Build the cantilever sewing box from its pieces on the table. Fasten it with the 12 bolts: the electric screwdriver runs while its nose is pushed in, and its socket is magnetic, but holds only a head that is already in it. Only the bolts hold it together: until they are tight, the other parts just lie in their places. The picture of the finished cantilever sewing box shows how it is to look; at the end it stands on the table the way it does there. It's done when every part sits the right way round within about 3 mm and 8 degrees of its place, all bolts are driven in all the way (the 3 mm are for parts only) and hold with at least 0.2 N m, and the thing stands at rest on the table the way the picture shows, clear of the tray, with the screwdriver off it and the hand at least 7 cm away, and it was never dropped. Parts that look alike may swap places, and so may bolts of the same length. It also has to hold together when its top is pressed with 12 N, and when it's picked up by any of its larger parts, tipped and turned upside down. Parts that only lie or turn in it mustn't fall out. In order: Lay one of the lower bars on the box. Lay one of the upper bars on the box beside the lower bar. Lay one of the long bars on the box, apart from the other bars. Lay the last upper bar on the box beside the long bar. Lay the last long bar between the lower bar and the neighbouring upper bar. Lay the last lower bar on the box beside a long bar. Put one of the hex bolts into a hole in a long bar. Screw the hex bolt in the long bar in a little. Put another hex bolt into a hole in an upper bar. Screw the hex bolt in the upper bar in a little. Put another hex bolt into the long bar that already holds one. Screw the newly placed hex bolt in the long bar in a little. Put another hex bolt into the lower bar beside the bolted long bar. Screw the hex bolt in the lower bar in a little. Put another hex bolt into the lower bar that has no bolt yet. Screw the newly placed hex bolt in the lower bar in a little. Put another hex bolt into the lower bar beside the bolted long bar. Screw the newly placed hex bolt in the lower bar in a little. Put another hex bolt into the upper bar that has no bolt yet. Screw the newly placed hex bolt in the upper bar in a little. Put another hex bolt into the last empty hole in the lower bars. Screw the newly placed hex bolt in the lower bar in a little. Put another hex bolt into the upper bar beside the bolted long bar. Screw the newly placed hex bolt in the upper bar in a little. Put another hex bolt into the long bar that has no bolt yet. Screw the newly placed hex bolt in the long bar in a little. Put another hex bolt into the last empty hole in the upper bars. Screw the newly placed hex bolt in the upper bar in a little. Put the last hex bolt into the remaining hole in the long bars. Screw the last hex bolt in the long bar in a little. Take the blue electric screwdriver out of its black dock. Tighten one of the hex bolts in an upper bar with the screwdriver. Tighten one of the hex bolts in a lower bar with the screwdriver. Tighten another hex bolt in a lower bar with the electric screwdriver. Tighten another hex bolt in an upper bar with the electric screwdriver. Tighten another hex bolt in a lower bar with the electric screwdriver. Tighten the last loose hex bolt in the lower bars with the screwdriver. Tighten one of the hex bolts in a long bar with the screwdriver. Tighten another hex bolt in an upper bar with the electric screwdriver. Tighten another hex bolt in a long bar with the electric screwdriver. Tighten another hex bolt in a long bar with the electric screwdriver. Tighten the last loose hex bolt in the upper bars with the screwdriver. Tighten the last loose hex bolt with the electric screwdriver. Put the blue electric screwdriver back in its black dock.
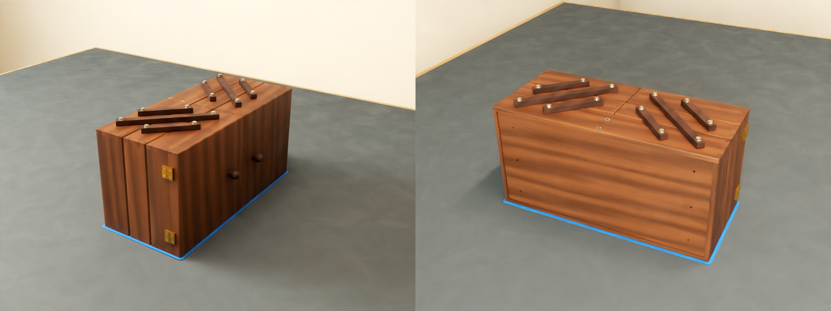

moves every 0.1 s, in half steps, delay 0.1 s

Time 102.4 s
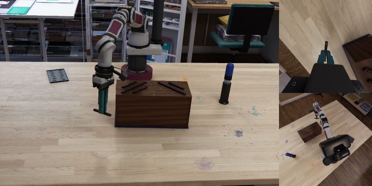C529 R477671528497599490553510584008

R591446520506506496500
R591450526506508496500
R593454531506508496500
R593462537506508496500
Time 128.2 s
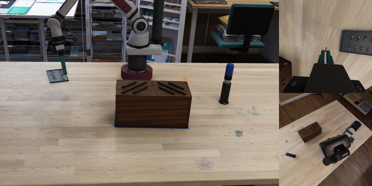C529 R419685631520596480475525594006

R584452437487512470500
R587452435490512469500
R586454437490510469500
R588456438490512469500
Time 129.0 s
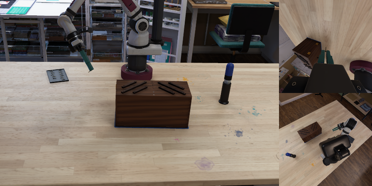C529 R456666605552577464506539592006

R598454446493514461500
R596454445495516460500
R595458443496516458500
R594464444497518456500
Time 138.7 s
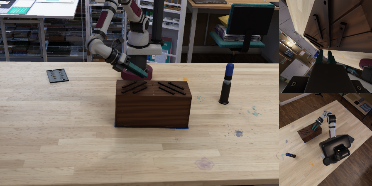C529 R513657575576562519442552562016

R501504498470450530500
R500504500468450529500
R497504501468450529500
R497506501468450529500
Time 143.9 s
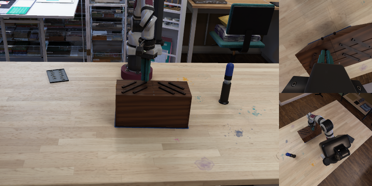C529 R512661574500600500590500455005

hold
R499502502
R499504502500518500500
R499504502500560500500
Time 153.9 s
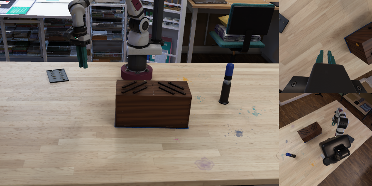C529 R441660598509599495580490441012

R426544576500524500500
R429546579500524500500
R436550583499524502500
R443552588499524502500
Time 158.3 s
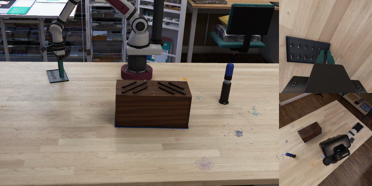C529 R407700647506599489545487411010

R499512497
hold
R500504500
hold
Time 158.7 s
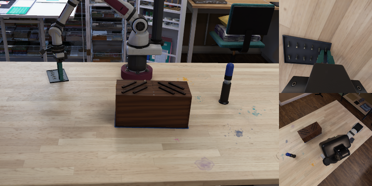C529 R407702647506599489545487411010

hold
R500502500500500500490
hold
hold
hold
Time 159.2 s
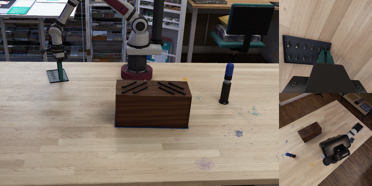C529 R407702647506599488545487411006

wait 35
R499500502
R501498503
R502492501
R501484498
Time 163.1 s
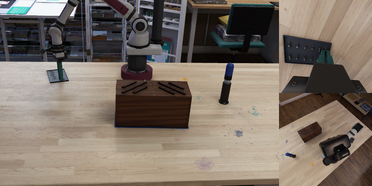C529 R407701647506599488545487411006

R503476492500496500500
R505468485497492497500
R515460469494484494500
R526454450491472490500
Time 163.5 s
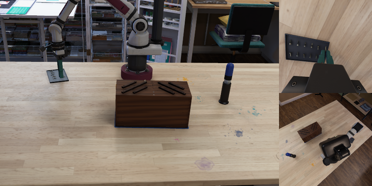C529 R408695645507599488548485413006

R536450430488462487500
R546450414482456485500
R553448406478454484500
R556448408476452483500
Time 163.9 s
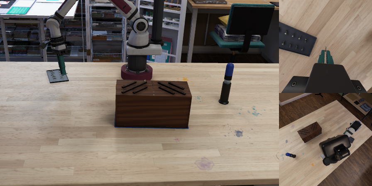C529 R415686632518597484566476429006

R560448409474452482500
R562450410472452484500
R562452410469452485500
R565454413467452484500
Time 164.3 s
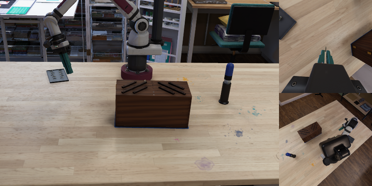C529 R429674610537590477583457465006

R569456414466454483500
R571456415464454483500
R575458416461454484500
R578462418459456483500
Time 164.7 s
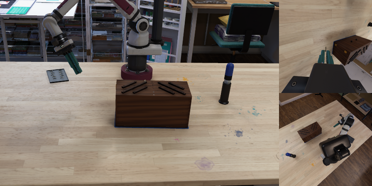C529 R444665592555579473583444506006

R581464421457458483500
R583464423455460484500
R586462427453460483500
R589464430452462481500
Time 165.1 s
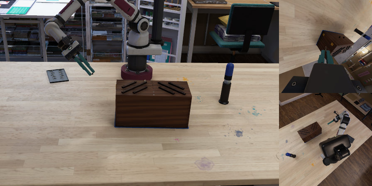C529 R461657576572563471568444548006

R593468431450462480500
R593472436445464480500
R596478441444468478500
R597484443445470476500
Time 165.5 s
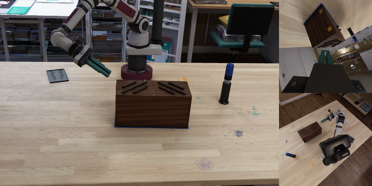C529 R481651562587542475543461581006

R590496451447474477500
R575514461452480481500
R557526471463488485500
R536534481476494489500
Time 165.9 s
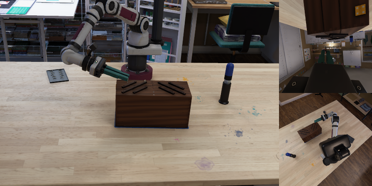C529 R497650553595522480523485596006

R520530490487496493500
R510520497494498498500
R502512501498500499500
hold
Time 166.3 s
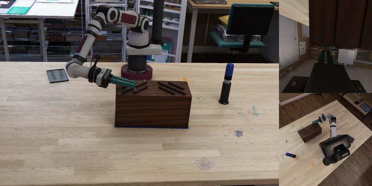C529 R503656551597515482519495598006

hold
hold
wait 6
R503502499
hold
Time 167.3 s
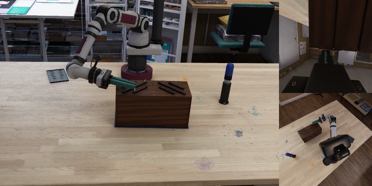C529 R503657551597514482519495598006

R501504498
R498504499
R500506500
R500506500
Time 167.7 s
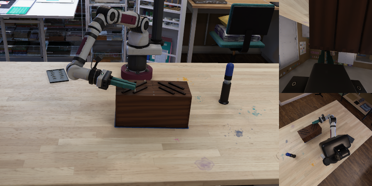C529 R503658551597514482519495598006

R500504500
hold
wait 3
R500502500
R500506500
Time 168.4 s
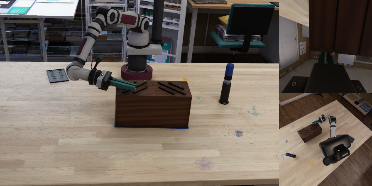C529 R503658551597514482519495598006

R500506500
R500504500
hold
hold
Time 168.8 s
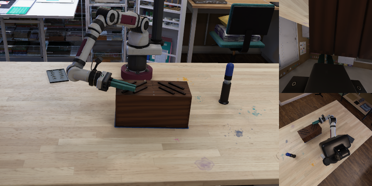C529 R503659551597514482519495598006

hold
hold
hold
R500504500
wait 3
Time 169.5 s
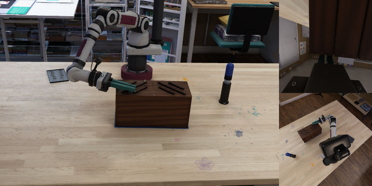C529 R503660551597514482519495598006

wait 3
R501502498
hold
R503502499
R502502501
hold
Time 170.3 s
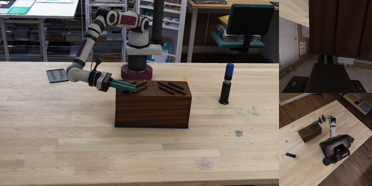C529 R503660551597514482519495598006

R499502502
R498502499
hold
hold
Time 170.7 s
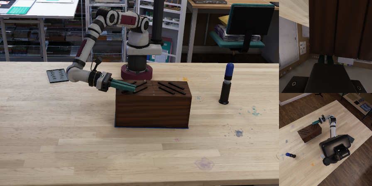C529 R503660551597514482519495598006

R500502500
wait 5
R500502500499500502514
R500502500499500502507
hold
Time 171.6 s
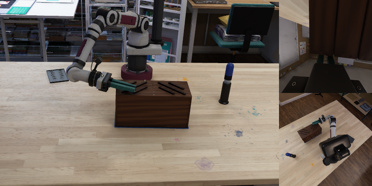C529 R503660551597514482519496598017

hold
R500496500
R500492500496496505500
R500490500492490510503
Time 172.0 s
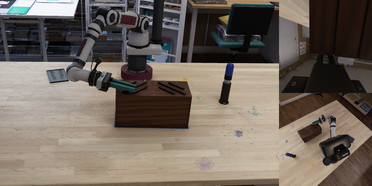C529 R503659551597516482518497598013

R501492503485480518500
R501494504477472528500
R501496503471466534500
R499498502468462537500
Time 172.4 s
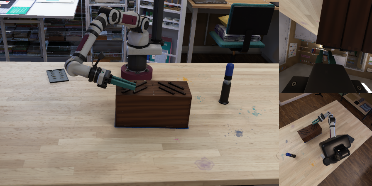C529 R503658551595532497498514599016

R499498502468460537500
R500498500468458537500
R500500500466458535500
R500502500467456533500
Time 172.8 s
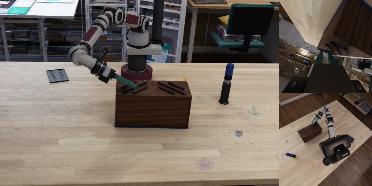C529 R503657552581557513463532587016

R500502500468454531500
R500502500468454531500
R500502500468454531500
R500504500468452529500
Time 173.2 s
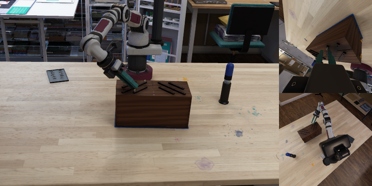C529 R503658552559578521429538559016

R500502500469450527500
R500502500469450527500
R500504500471450528500
R500504500471450528500
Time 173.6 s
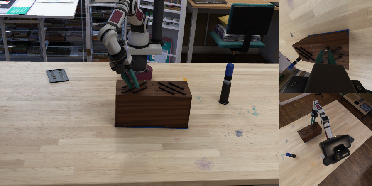C529 R503658552538590520409533525016

R500504500471448528500
R500506500473448529500
R500504500475450527500
R500502500479456522500
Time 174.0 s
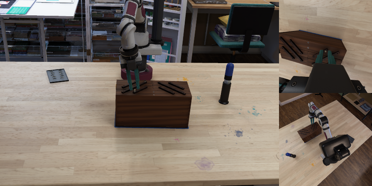C529 R503660552510599508403511478016

R500502500484466515500
R500502500490478511500
R502500501494488506500
hold
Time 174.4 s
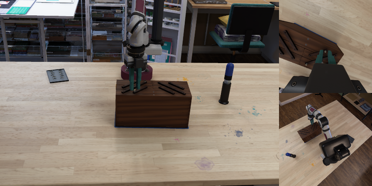C529 R503660552500600500408500460016

R500500500
hold
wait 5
R500502500
R501506498
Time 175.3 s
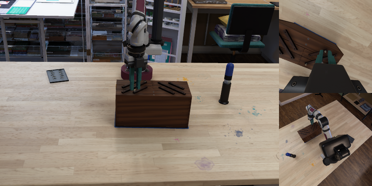C529 R503660552500600500408500460016

R501508498
R500506500
R500502500500500500484
hold
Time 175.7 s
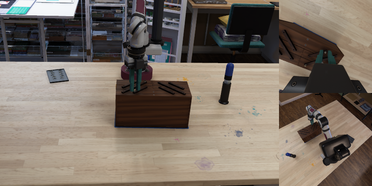C529 R503662552500600500408500460016

hold
hold
hold
hold
R500500500500492500508
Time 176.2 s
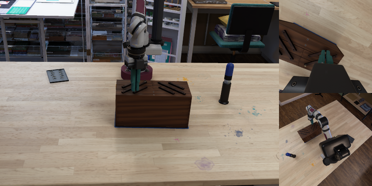C529 R503661552500600500408500460004

R499500502500458500500
R499500502500424500500
R500500500499408502500
R500500500499406502500
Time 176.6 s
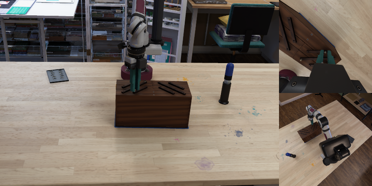C529 R502661552500600500436500423012

R500498500500406500500
R501498498498414499500
R501500498498448499500
R500500500500482500488
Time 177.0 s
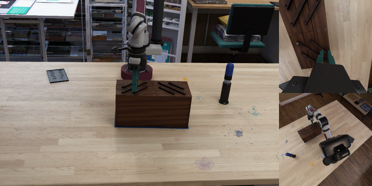C529 R502661551500600500485500401012

hold
R500500500500500500500
hold
R500500500500492500508
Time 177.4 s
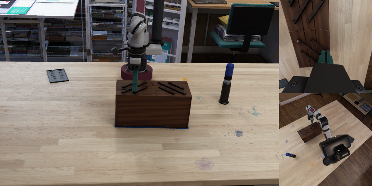C529 R502661551500600500489500401004

R500500500500458500500
R498500499500424500500
R498500499500408500500
R500500500498406499500
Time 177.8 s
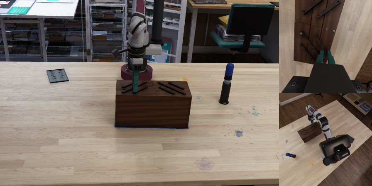C529 R502661551500600500526500403012

R500500500498406499500
R500500500500414500500
R500500500500448500500
R500500500500482500488
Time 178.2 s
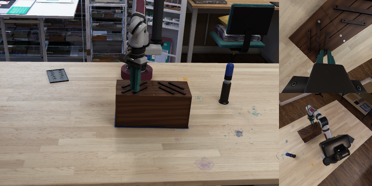C529 R502661551500600500580500440012

hold
hold
hold
hold
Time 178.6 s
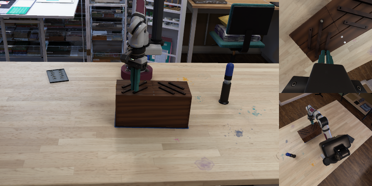C529 R502661551500600500580500440004

hold
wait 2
R500502500500510500500
R500504500500550500500
R500504500500590500500
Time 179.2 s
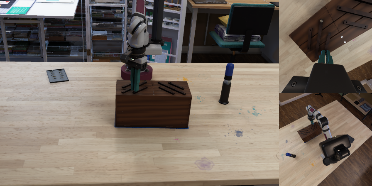C529 R502661551500600500576500435004

R500504500500610500500
R502504501500614500500
R502502501502616501500
R502502501502614501500
